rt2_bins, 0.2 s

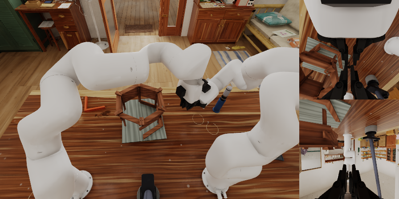R 349 -214 236, -48 82 -30, -87 -50 1, 12. L 334 -181 272, 0 0 -100, -87 -50 0, 6. Camera -83 -3 804, 64 -2 -77, -4 -100 0

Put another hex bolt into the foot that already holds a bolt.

0 131 123 129 127 128 128 207 126 132 130 128 128 128 255
